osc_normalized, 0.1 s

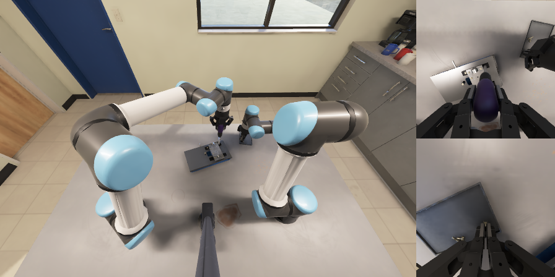R 522 -266 788, -1 1 -100, -84 55 1, 3. L 470 -85 992, 1 -1 -100, 0 -100 1, 34. Camera -86 -1 1616, 60 -1 -80, -1 -100 0

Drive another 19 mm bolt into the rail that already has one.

[0.000, 0.000, 0.000, 0.000, 0.000, 0.000, 1.00, 0.000, 0.000, -0.003, 0.000, 0.000, 0.000, 0.42]
